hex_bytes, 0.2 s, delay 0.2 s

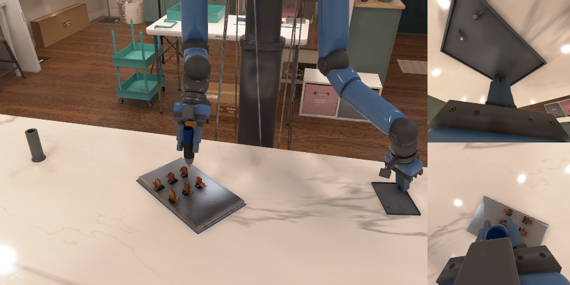R -73 568 908, -12 86 -50, -97 1 24, 35. L 587 728 940, 29 95 13, -43 1 90, 3. Camera 747, 0 52 85, 100 0 0

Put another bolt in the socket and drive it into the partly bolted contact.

7FE8047FF800800800FEE7FF800800800800800F14
